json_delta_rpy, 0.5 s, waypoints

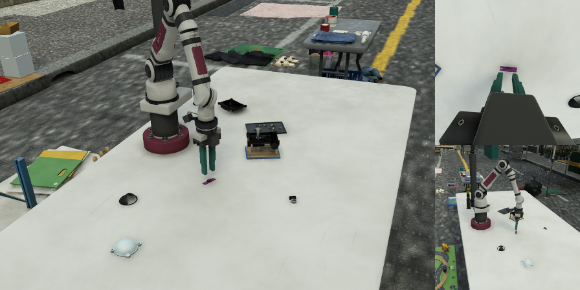R 259 -175 806, -2 1 -100, -40 -92 0, 21. Camera 815 -1242 1535, -39 79 -47, 91 42 -4

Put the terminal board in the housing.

{"arm": {"position": {"x": 1.0, "y": -2.5, "z": -33.0}, "rotation": {"roll": -0.3, "pitch": -0.4, "yaw": -0.4}}}
